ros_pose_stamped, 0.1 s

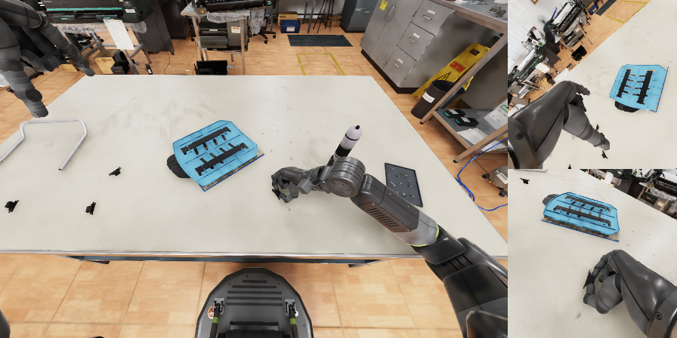R 416 -74 756, -19 33 -93, 87 49 0, 6, tips 18 31 106, 18 60 108, 7 44 72, -10 40 64, -21 40 58. L 416 303 1112, 0 0 -100, -100 0 0, 72, tips 15 12 123, 15 -105 124, 6 -44 75, -10 -40 66, -21 -39 59. Base. Camera 156 2 1251, 59 1 -81, 1 -100 0
right_pose: {position: {x: 0.4164, y: -0.0740, z: 0.7561}, orientation: {x: -0.496, y: -0.847, z: -0.096, w: 0.166}}
right_gripper: {position: 0.0064}
right_thumb: {thumb_x: 0.0177, thumb_y: 0.0306, thumb_z: 0.1060}
right_index: {index_x: 0.0182, index_y: 0.0604, index_z: 0.1078}
right_middle: {middle_x: 0.0067, middle_y: 0.0437, middle_z: 0.0724}
right_ring: {ring_x: -0.0098, ring_y: 0.0401, ring_z: 0.0644}
right_little: {little_x: -0.0211, little_y: 0.0395, little_z: 0.0581}
left_pose: {position: {x: 0.4161, y: 0.3035, z: 1.1118}, orientation: {x: 0.707, y: -0.708, z: -0.001, w: 0.002}}
left_gripper: {position: 0.0719}
left_thumb: {thumb_x: 0.0151, thumb_y: 0.0123, thumb_z: 0.1230}
left_index: {index_x: 0.0150, index_y: -0.1054, index_z: 0.1236}
left_middle: {middle_x: 0.0061, middle_y: -0.0438, middle_z: 0.0747}
left_ring: {ring_x: -0.0101, ring_y: -0.0401, ring_z: 0.0665}
left_little: {little_x: -0.0214, little_y: -0.0392, little_z: 0.0593}
base: {forward: 0.0000, left: 0.0000, turn_left: 0.000}

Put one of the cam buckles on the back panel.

right_pose: {position: {x: 0.4163, y: -0.0745, z: 0.7571}, orientation: {x: -0.495, y: -0.847, z: -0.096, w: 0.166}}
right_gripper: {position: 0.0017}
right_thumb: {thumb_x: 0.0176, thumb_y: 0.0340, thumb_z: 0.1053}
right_index: {index_x: 0.0182, index_y: 0.0576, index_z: 0.1070}
right_middle: {middle_x: 0.0066, middle_y: 0.0437, middle_z: 0.0694}
right_ring: {ring_x: -0.0098, ring_y: 0.0401, ring_z: 0.0614}
right_little: {little_x: -0.0205, little_y: 0.0389, little_z: 0.0562}
left_pose: {position: {x: 0.4159, y: 0.3033, z: 1.1120}, orientation: {x: 0.707, y: -0.708, z: 0.000, w: 0.002}}
left_thumb: {thumb_x: 0.0150, thumb_y: 0.0120, thumb_z: 0.1231}
left_index: {index_x: 0.0153, index_y: -0.1057, index_z: 0.1242}
left_middle: {middle_x: 0.0062, middle_y: -0.0438, middle_z: 0.0746}
left_ring: {ring_x: -0.0102, ring_y: -0.0403, ring_z: 0.0667}
left_little: {little_x: -0.0213, little_y: -0.0386, little_z: 0.0600}
